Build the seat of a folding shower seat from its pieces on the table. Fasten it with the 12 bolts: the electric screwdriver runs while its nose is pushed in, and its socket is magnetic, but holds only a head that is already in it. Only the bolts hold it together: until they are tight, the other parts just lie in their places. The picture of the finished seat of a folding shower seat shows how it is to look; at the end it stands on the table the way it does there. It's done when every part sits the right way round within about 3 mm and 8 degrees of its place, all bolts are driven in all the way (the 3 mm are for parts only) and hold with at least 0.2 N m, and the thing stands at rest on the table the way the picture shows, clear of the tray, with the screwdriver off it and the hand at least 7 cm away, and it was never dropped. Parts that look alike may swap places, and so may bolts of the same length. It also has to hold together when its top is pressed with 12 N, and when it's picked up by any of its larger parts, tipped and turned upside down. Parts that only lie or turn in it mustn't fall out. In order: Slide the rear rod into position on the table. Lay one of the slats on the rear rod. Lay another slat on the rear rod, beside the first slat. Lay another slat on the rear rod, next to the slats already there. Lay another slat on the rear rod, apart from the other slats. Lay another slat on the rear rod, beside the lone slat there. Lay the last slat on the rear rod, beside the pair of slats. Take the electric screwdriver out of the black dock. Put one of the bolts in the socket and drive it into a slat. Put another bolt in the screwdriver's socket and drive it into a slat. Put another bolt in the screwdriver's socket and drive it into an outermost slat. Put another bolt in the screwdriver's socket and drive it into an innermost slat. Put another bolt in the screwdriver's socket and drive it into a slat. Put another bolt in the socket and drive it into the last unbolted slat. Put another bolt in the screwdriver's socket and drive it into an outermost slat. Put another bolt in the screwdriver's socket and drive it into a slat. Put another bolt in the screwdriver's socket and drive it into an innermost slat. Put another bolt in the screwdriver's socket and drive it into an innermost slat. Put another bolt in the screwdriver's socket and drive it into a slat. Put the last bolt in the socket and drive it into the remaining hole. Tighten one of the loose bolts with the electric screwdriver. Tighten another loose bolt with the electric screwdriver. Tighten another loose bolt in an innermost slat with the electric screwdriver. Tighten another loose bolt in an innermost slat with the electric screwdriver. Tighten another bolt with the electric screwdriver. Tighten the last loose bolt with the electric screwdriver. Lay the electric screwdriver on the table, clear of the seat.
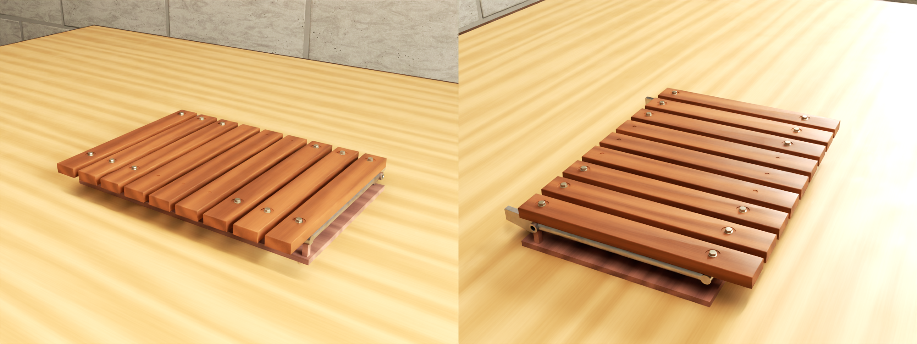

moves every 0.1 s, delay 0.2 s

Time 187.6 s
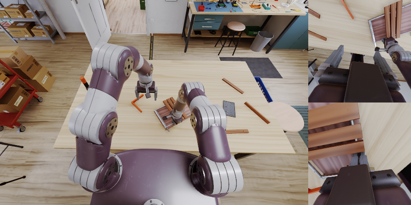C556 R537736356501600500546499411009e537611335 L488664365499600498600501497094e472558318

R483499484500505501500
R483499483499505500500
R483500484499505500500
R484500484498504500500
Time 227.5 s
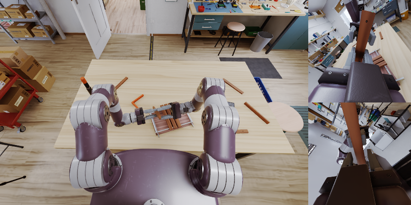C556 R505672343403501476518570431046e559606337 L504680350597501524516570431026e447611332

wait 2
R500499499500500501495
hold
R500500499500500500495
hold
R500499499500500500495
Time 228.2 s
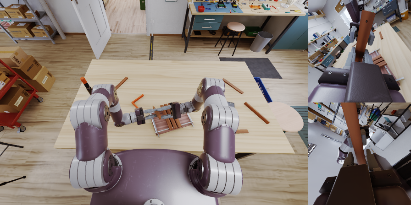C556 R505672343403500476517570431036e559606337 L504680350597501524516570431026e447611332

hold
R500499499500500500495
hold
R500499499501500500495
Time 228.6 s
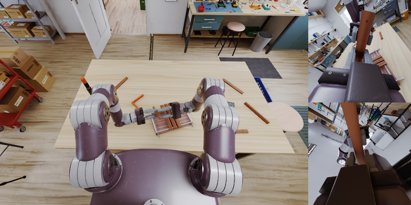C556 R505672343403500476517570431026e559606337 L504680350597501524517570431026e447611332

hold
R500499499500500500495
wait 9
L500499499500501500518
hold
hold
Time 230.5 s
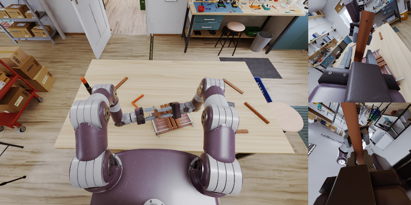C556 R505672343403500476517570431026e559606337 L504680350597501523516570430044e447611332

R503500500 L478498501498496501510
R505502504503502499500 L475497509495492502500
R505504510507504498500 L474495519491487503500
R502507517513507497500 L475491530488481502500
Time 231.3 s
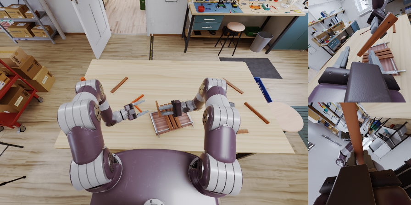C556 R506676353401509490513584447026e560605336 L484676366583514554539555426060e436598329

R487504538527516491500 L462488531487470498500
R491505537527516489500 L459488526487469498500
R496506536527517486500 L457487522488469498500
R500506535525516484500 L454487515489468498500
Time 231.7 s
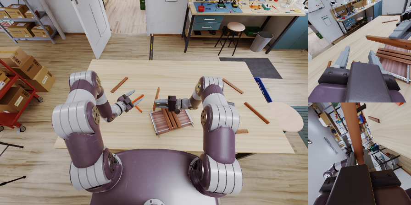C556 R500678370404518519514597482026e554602336 L469671381553527580570539441060e439585326

R503506534524515482500 L452489508489468497500
R507506532523515480500 L455491500488469496500
R511505531521515478500 L461494493488471494500
R515505528518514476500 L472500486486475491500
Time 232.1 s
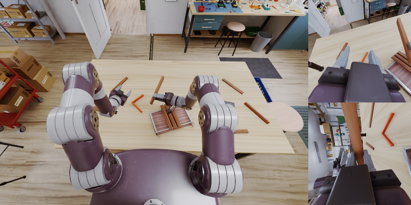C556 R500681386417527549538592513026e548600335 L448666387513541590593527474060e442573322

R519506526517513474500 L485506480482479488500
R522507523515513472500 L497512472478484487500
R523507518512513471500 L507516464475488488500
R523507512508512470500 L511515457472493490500
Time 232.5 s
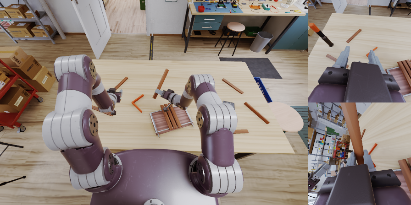C556 R508684399441537572571566525026e543598334 L437667380491562578599510503060e445563317

R525510506504510470500 L512511452470497492500
R522514498498507472500 L511507447469499495500
R517520489492505474500 L512503444469501496500
R508526478485501480500 L511498448472501497500
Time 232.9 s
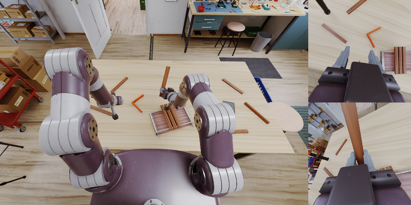C556 R518689403472549583595526517026e537595332 L441673360495590544599500512060e447555311

R496530466478497487500 L509494455476501497500
R491531458474495491500 L507494466482502498500
R492530454473495493500 L505495478488502499500
R494526451473494493500 L503496487493501499500
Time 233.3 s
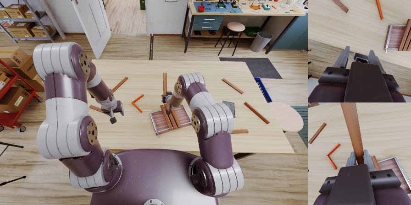C556 R520700395486570570599505514026e533594331 L445672341499599511599500511060e448550308

R497520449473494492500
R499516449473494492500 L501499498499500500500
R500513451475494493500
R501513459479495494500
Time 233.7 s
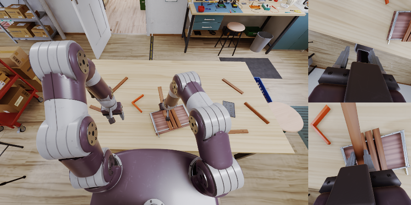C556 R517712371492595530597501523026e528592330 L446670335500600499600500509060e448549307

R500517468485497495500
R500519480491498497500
R501520491496499499500
R501517496
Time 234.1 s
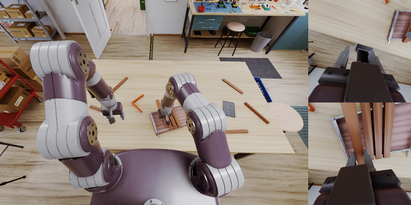C556 R517720355499600502596500529026e524597331 L446670335500600499600500509060e448549307

R500512498500500500500
R500506499
hold
hold
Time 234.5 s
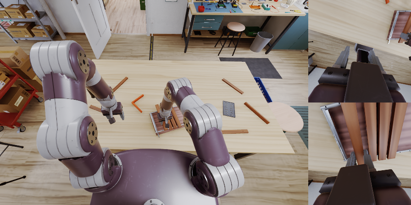C556 R517727354500600500596500529026e524603332 L446671335500600499600500509060e448549307

hold
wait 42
R500502499
R500506499
R500509499
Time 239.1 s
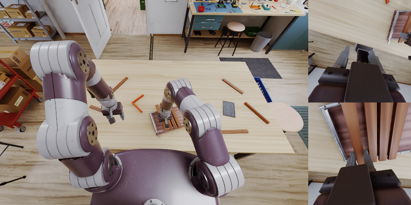C556 R517727354500600500596500529026e524603332 L446671335500600499600500509060e448549307

R501511499
R501509499
R501506499
R500503499
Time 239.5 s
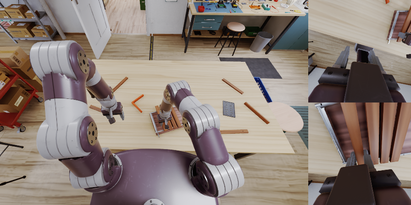C556 R517731353500600500596500529026e524608333 L446671335500600499600500509060e448549307

R500501500
hold
R501501500500500500515
R501501500500500500505
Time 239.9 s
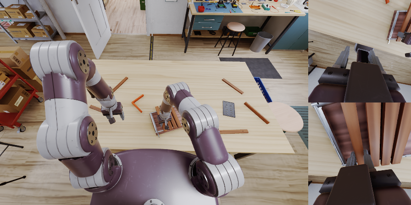C556 R517733354500600500596500529026e524609333 L446670335500600499600500509060e448549308

hold
hold
R500498499
R500495498
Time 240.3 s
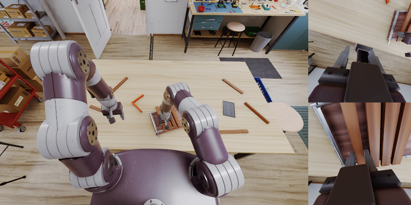C556 R517733354500600500596500529031e524609333 L446671335500600499600500509060e448549307

R500492498
R499488500500496500500
R498487501500490500500
R495491503500477500500
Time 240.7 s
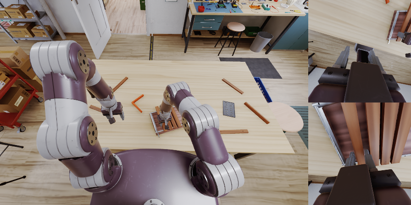C556 R517731354500600500595500530031e524606332 L446671335500600499600500509060e448549307

R492496506500465500500
R491499508500459500500
R490500509500457500540
R490501508500456500540
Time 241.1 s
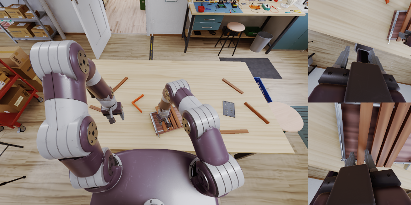C556 R514728356500600500575500566031e522605332 L446670335500600499600500509060e448549307

R490501507500456500540
R490501507500456500523
R490502507500458500500
R492505507501467501500
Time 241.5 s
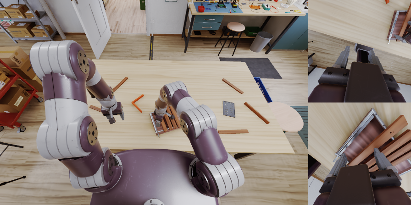C556 R509729360500600499517501599094e520608332 L446671335500600499600500509060e448549307

R496508504501477501500
R500507502501488500500
R503505501
R505503501
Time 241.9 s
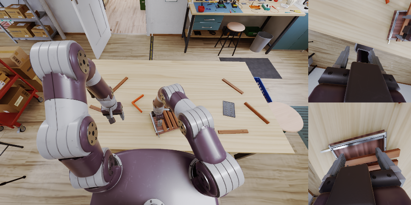C556 R507731362500600500474500596094e519612332 L446671335500600499600500509060e449549307

R506501501
R506499501
R505499500
R503499500
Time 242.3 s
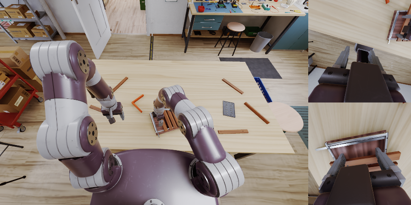C556 R508733363500600500471500596094e520614333 L446671335500600499600500509060e449549307

hold
hold
hold
hold
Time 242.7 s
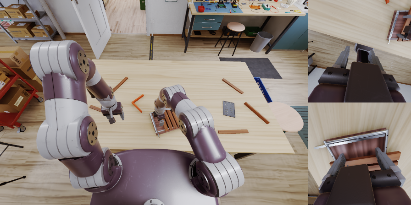C556 R509733364500600500471500596094e521614333 L446671335500600499600500509060e448549307

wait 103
R500498498
R499495498
R498489498
R500484498499501500500
R505480498499504500500
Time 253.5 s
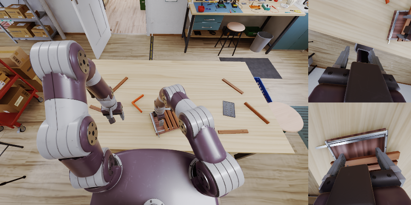C556 R509731363500600500471500596094e520613333 L446671335500600499600500509060e448549307

R513480497500509500495
R523483495500517500500
R533488493500523500500
R541493492500528500495
